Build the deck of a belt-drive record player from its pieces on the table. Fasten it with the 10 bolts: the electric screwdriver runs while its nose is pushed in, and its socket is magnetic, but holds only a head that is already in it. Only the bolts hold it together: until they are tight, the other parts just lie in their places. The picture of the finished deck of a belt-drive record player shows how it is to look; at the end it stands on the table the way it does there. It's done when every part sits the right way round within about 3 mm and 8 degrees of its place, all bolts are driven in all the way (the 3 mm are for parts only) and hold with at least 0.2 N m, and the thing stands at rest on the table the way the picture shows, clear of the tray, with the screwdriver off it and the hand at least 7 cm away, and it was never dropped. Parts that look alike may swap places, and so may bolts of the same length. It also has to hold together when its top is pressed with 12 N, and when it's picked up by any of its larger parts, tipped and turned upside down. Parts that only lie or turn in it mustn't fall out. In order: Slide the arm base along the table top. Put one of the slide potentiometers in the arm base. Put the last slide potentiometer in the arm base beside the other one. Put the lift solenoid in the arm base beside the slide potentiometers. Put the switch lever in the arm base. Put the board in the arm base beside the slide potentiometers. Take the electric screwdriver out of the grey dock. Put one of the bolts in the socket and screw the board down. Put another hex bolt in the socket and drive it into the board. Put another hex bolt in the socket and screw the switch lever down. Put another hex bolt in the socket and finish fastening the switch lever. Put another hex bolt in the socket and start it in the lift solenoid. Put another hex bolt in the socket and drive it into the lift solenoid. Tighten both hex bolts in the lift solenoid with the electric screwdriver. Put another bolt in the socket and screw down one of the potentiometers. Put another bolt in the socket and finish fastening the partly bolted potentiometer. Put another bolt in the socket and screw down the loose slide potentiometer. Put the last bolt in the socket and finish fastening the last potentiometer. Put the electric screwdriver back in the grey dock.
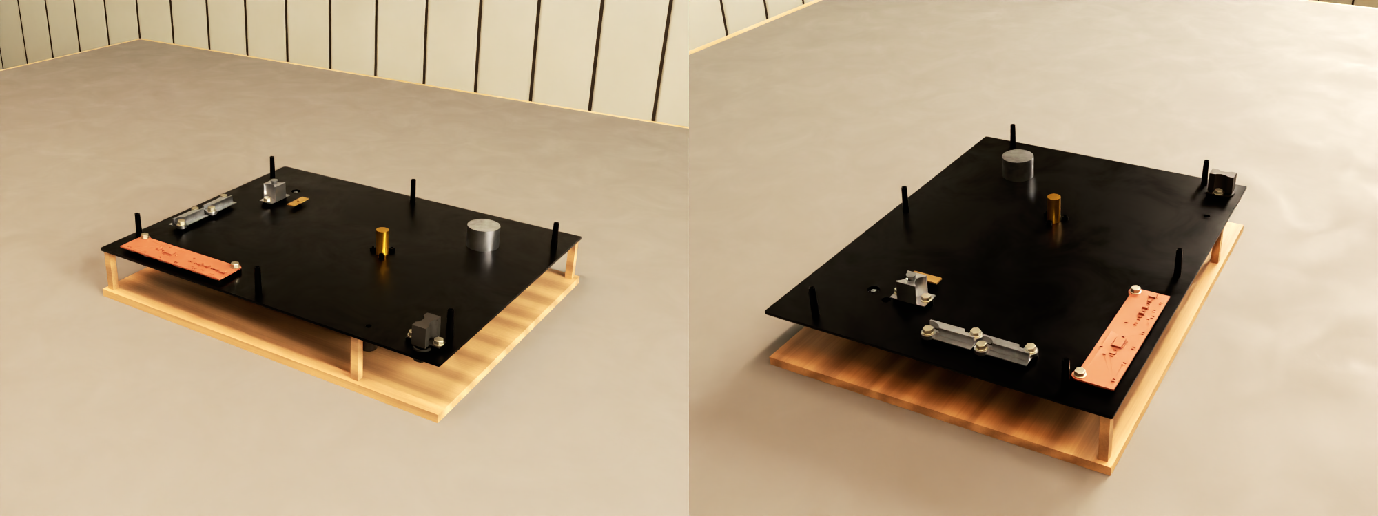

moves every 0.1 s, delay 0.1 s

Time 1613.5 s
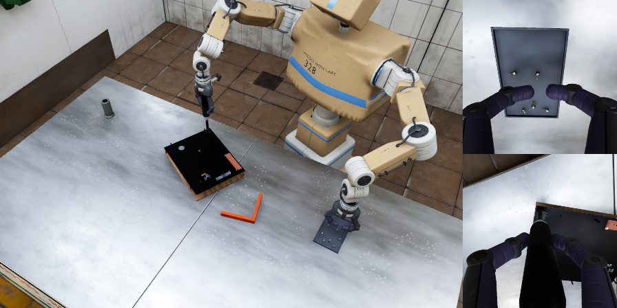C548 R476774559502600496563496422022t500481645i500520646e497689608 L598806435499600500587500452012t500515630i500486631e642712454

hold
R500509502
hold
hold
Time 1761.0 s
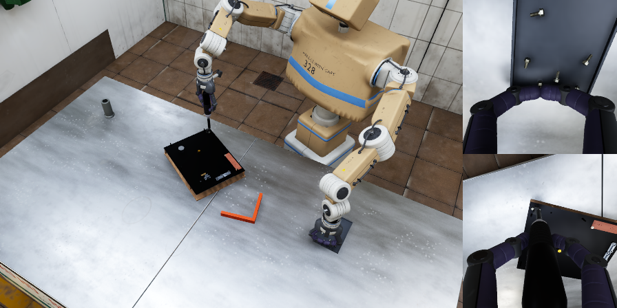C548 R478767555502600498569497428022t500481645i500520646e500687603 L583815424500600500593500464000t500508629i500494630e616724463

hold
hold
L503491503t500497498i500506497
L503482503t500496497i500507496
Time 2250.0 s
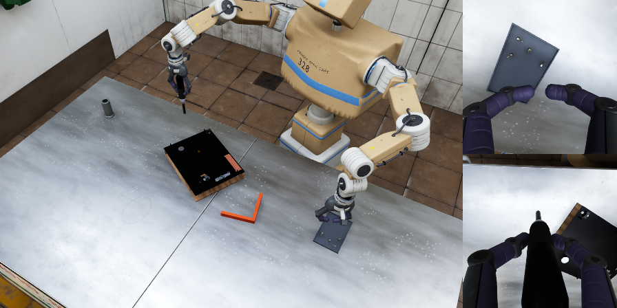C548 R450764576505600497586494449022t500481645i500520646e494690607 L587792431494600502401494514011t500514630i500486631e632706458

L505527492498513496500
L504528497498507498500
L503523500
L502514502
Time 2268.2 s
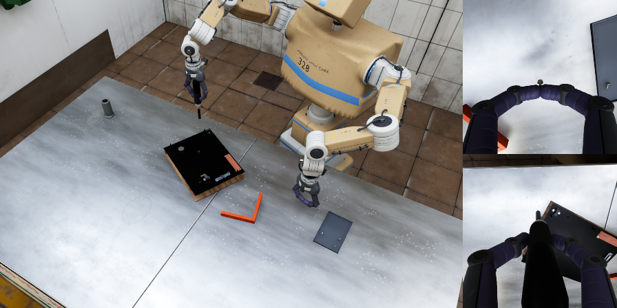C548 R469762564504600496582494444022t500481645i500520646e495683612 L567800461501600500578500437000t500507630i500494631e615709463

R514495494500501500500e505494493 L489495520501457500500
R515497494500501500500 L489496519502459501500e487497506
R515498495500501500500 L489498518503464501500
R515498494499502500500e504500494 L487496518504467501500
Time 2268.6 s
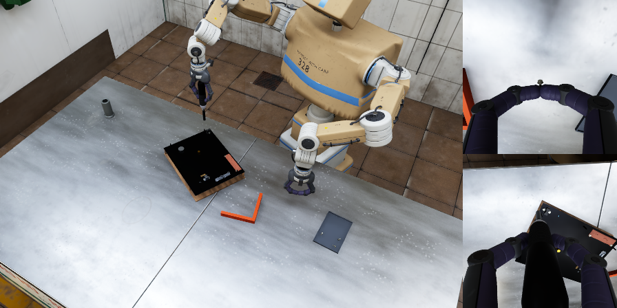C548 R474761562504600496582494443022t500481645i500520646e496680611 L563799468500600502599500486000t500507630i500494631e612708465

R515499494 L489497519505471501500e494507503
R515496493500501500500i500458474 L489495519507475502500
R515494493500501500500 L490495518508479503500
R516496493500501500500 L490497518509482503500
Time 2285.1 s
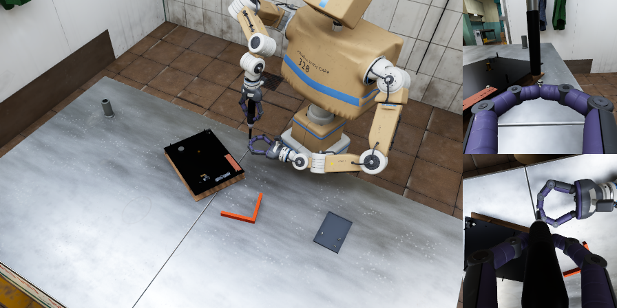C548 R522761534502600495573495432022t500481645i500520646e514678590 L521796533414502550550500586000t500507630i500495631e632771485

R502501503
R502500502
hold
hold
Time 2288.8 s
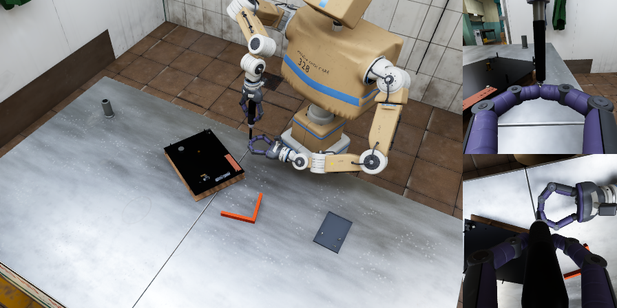C548 R522762535502600495573495432022t500481645i500520646e513678590 L521796533414502550550500586000t500507630i500495631e632771485

R501500501
R501501502
R500498502
hold
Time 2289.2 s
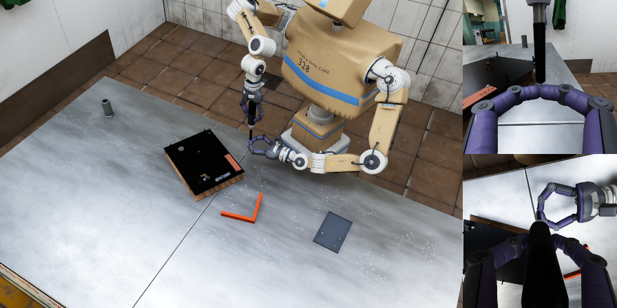C548 R522762535502600495573495432022t500481645i500520646e513678590 L521797533414502550550500586000t500507630i500495631e632771485

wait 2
R501498501
hold
R501498502
R500498502500496500500
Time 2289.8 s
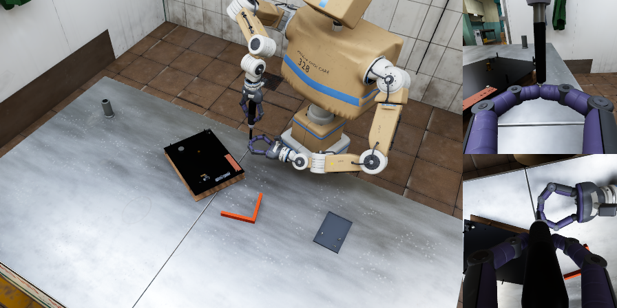C548 R522762535502600495573495432022t500481645i500520646e513678590 L521796533414502550550500586000t500507630i500495631e632771485

R500498501500492500500
R500498501500490500500
R500498501500490500500
R500499502500490500500
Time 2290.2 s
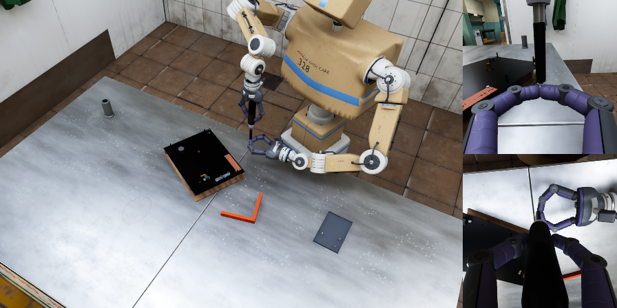C548 R522762535503600495582495442022t500481645i500520646e513678590 L521796533414502550550500586000t500507630i500495631e632771485

R501499501500490500500
R501498501500490500500
R500498501500490500500
R500498501500489500500
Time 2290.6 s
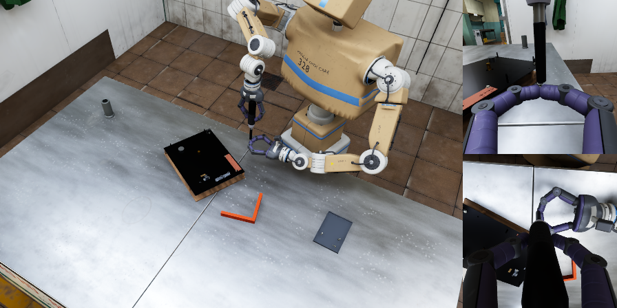C548 R522762535504600496589495455022t500481645i500520646e514677590 L521796533414502550550500586000t500507630i500495631e632771485

R500498501500490500500
R500498501500497500500
R500498501500504500500
R501498501499508500500
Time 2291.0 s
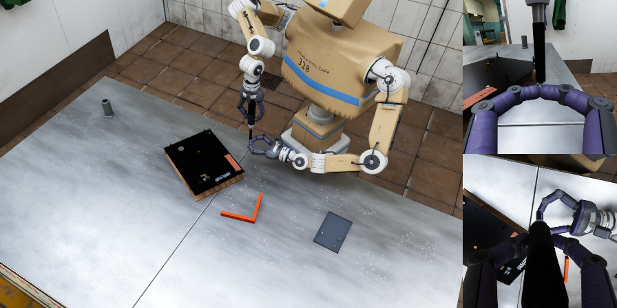C548 R522762534504600496592495460022t500481645i500520646e514677590 L521796533414502550550500586000t500507630i500495631e632771485

R501498502499509500500
R500498502500510500500
R501498502500510500500
R501498501500506500500
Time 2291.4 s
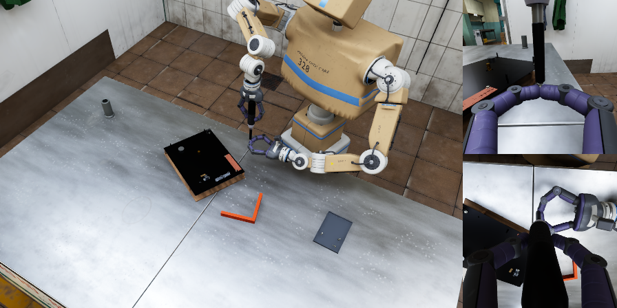C548 R522762534503600495585495448022t500481645i500520646e513678590 L521796533414502550550500586000t500507630i500495631e632771485

hold
hold
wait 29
R501498502500499500500
R500498502500495500500
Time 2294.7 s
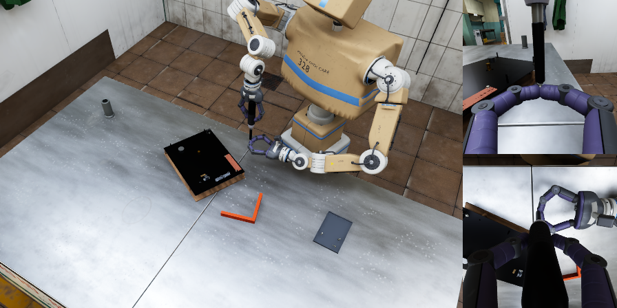C548 R522762534503600496585495447022t500481645i500520646e514678590 L521796533414502550550500586000t500507630i500495631e632771485

R500499502500492500500
R500499501500490500500
R500498501500489500500
R500498501500489500500
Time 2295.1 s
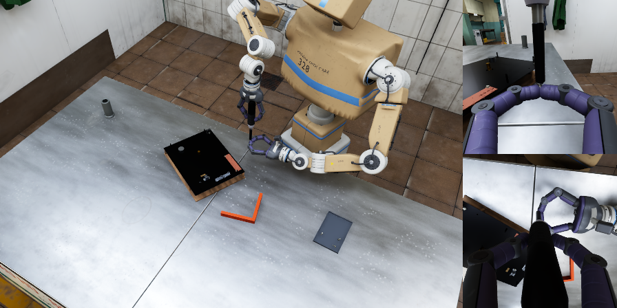C548 R522762534504600496591495459022t500481645i500520646e514678590 L521796533414502550550500586000t500507630i500495631e632771485

R501498502500489500500
R501498502499490500500
R501498502499490500500
R500498501500489500500
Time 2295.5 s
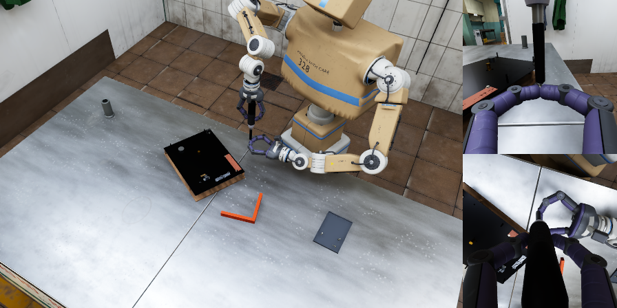C548 R521762535505600496596494473022t500481645i500519646e514677590 L521796533414502550550500586000t500507630i500495631e632771485

R501498501500489500500
R501498501500490500500
R500498502500490500500e505497499
R500498501500489500500
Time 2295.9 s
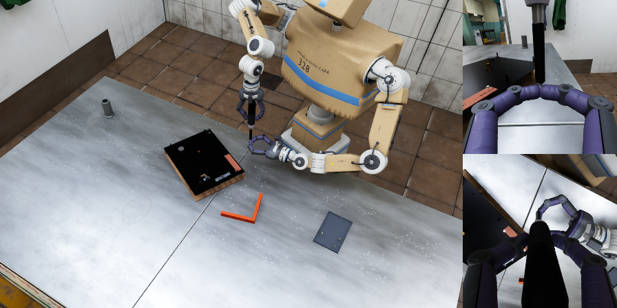C548 R521762535505600498599495489022t500481645i500519646e516676590 L521796533414502550550500586000t500507630i500495631e632771485

R501498502500489500500
R501499502499490500500
R501499502499490500500
R500498501500489500500
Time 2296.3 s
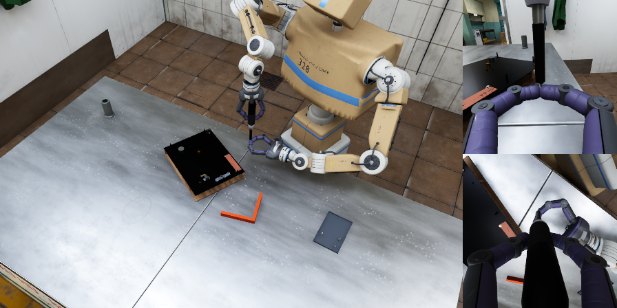C548 R521763535505600498600495505022t500481645i500519646e516675590 L521796533414502550550500586000t500507630i500495631e632771484

R500498501500489500500
R500498501500490500500
R501498501500493500500
R501498501500500500500
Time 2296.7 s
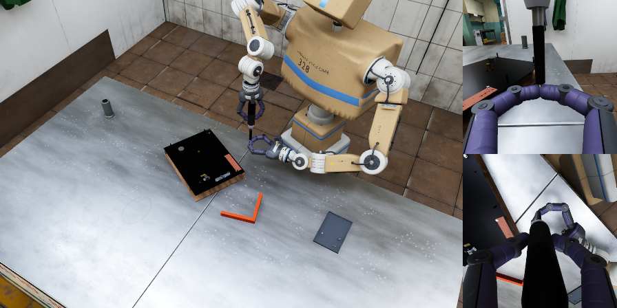C548 R521763535506600499598495519022t500481645i500519646e517675589 L521796533414502550550500586000t500507630i500495631e632771484

R500497502500506500500
R500497502500509500500
R500498502500510500500
R500497502499509500500
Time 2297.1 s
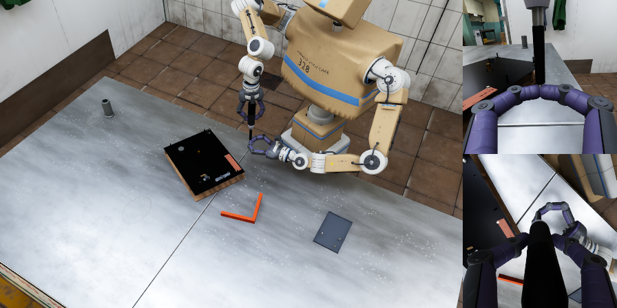C548 R521763535505600499600495508022t500481645i500520646e517675589 L521796533414502550550500586000t500507630i500495631e632771484

R501497502499508500500
R501497501500505500500
hold
hold
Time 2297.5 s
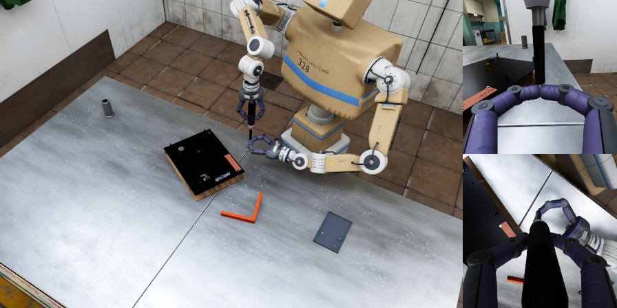C548 R521763535505600498600495500022t500481645i500519646e516676590 L521796533414502550550500586000t500507630i500495631e632771484

hold
hold
hold
hold
hold
hold
hold
hold
hold
hold
hold
hold
hold
hold
hold
hold
hold
hold
hold
hold
hold
hold
hold
hold
hold
hold
hold
hold
hold
hold
hold
Lt500496497
hold
hold
hold
hold
hold
hold
hold
hold
hold
hold
hold
hold
hold
hold
hold
hold
hold
hold
hold
hold
hold
hold
hold
hold
hold
hold
hold
hold
hold
hold
Li500509494
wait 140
Lt500498499i500505497
Lt500499500i500501500
Lt500502500i500498500
Lt500504500i500496500
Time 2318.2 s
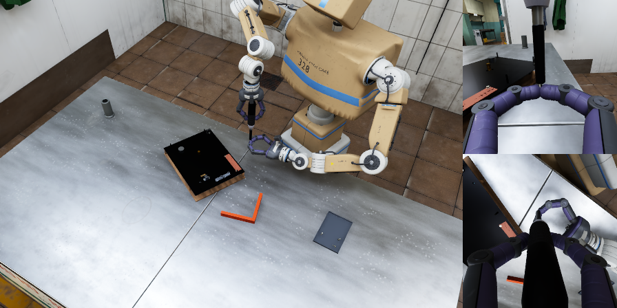C548 R521762535505600498600495501022t500481645i500520646e516676590 L521796533414503550550500586000t500508630i500494631e632771484

Rt500528487 Lt500507500i500492500
Lt500504500
Li500496500
hold
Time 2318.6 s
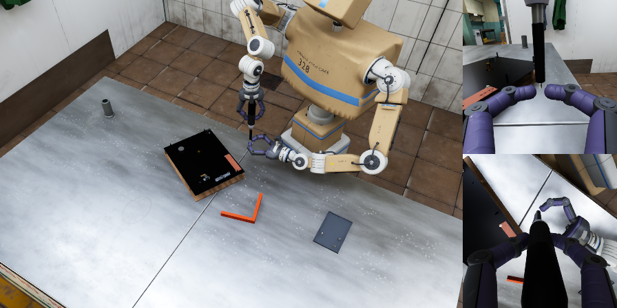C548 R521762535505600498600495501022t500481645i500519646e516676590 L521796533414502550550500586009t500513630i500488631e632771484

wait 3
R500496502
R501493502 L501499501
R501490501t500528486 L503499500
R499490502 L504496499
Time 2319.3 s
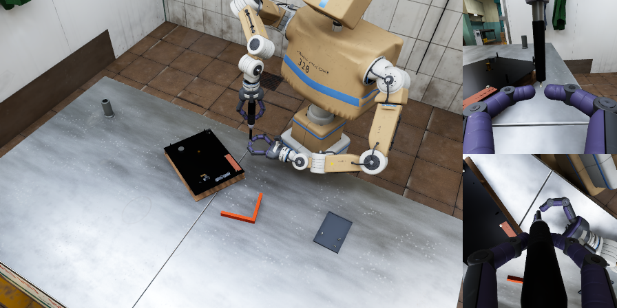C548 R521761535505600498600495500022t500481646i500519646e517675590 L521796533414502550550500586009t500513630i500487631e632771484

R496493506499500501500 L504490498500500499500
R494495509 L507486492499500496500
R493495509499500501500 L515487481497500491500
R492495509499500502500 L523491471496500487500
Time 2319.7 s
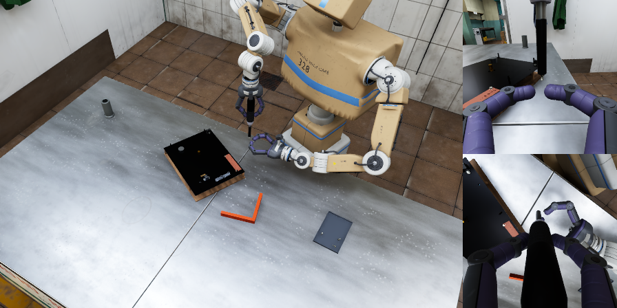C548 R519759537504600497600496501022t500481645i500519646e515673593 L524793530414507550550499586009t500513630i500487631e637767479

R491494511499500502500 L528493465496500485500
R489494513499500502500 L531495463496500485500t500501500e524464472
R487494514498500503500 L531496462496499484500
R486495514498500503500 L529496464495499484500
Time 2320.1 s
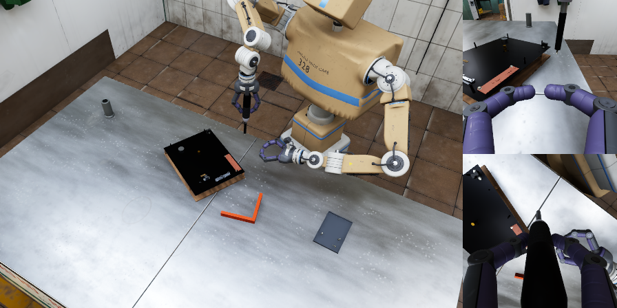C548 R515757541501600495600499501022t500481645i500519646e512671598 L536791515417528548548494587010t500514630i500487631e647753467

R486495514498500503500e494494513 L530497464492501485500
R486495514 L530498464489502486500
R486495515499501502500 L528498463488503487500
R486496515499501503500 L526498463489503487500
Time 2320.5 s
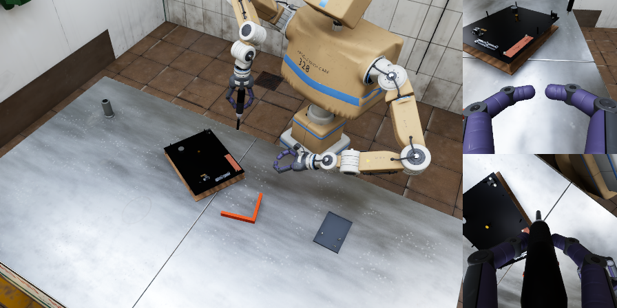C548 R509756546498600493600502501022t500481645i500519646e509669605 L548791498425551543547495588010t500514630i500487631e655740461

R486495514498500503500 L526498463490503486500
R486494513498500503500 L527499462490502485500i500499500
R487495513498500502500 L528498463492500485500
R487495514499500502500 L529497463493499484500
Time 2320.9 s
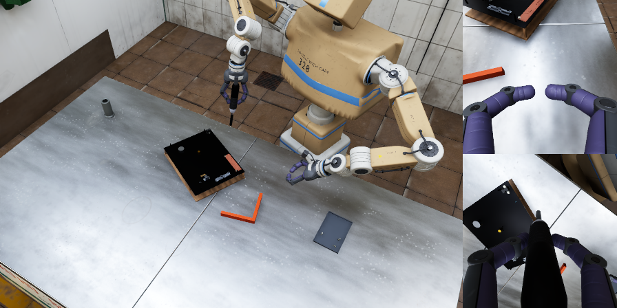C548 R502755551493599490600507500022t500481645i500519646e506668612 L560792481438570536549499587010t500514630i500487631e657730459

R488494514499500503500 L529497466494497483500
R488494514498500503500 L529497466495495483500e492482496
R488495514498500503500 L531496465495494483500
R487495513498500503500 L531496464495493482500
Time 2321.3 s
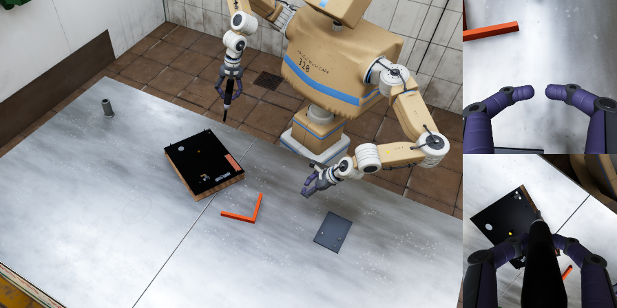C548 R497753557490599488599511500022t500481645i500519646e504666618 L572791466454585527544496590011t500514630i500486631e657723458

R487495514e499499514 L531498463495492482500e486485496
R487494514499500502500 L529499464495491483500e483481496
R488495514498500503500 L527498464495490483500e480477497
R487495514498501503500 L526498463494489483500e476476498
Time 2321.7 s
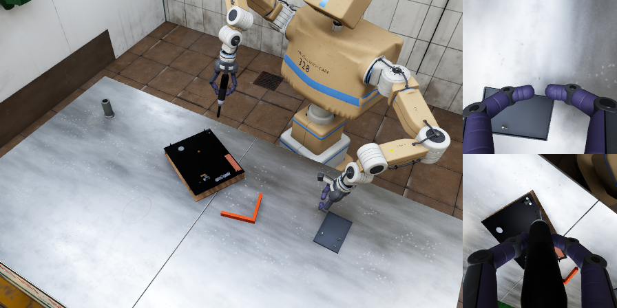C548 R491752562486598486599514500022t500481645i500519646e503665625 L585791449473595516531493595011t500514630i500486631e652715457

R487497515499501502500e497505514 L526501464493489483500e475479499
R487495513498500502500 L523505468493491485500e475482500
R487496515498500503500e494511516 L521512473494493488500e477491501
R489493513 L514516480495496491500
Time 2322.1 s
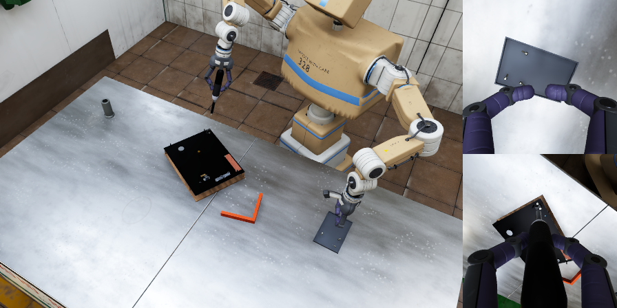C548 R485751567483597483598517499022t500481645i500519646e501667632 L596793434493600505516496599011t500514630i500486631e644709457

R492496509499500502500 L508526489496498494500
R493498507 L504529495
R495497506499500501500 L501522497
R497497506 L500513499499500500500
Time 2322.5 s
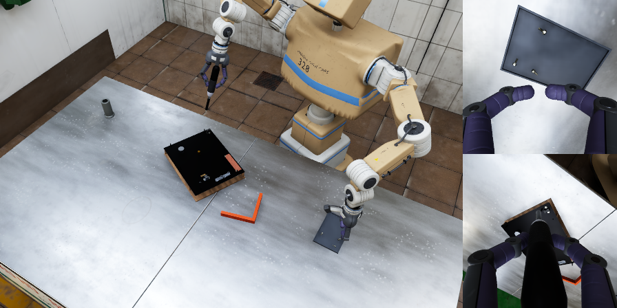C548 R482750571480596482598520498022t500481645i500519646e499668636 L599804429500600501513499599011t500514630i500486631e639714457

hold
hold
hold
hold
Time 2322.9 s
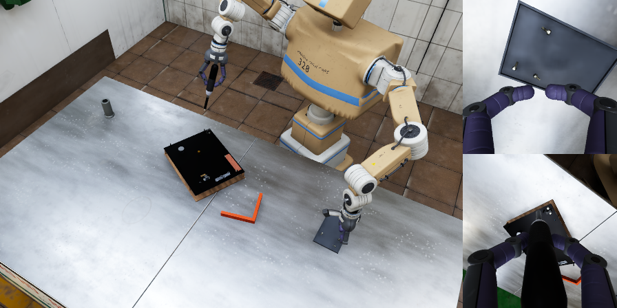C548 R481750572480596482598520498022t500481645i500519646e499668637 L599806429500600501513499599011t500514630i500486631e639714457

hold
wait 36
L501500502i500501500
L501506501500498500500
L501514500500497500500
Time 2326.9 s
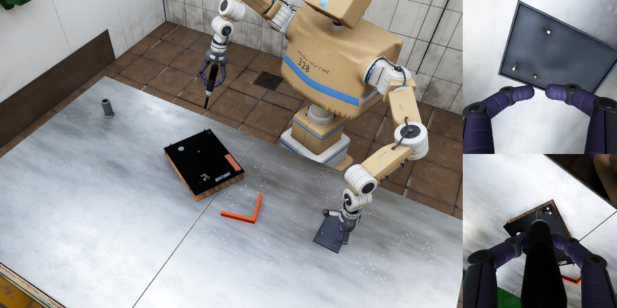C548 R481750572480596482598520498022t500481645i500519646e499668637 L599808429500600501512499599011t500514630i500487631e638715457

R500498501 L501516500499497500500
L501514501
L501507501
hold
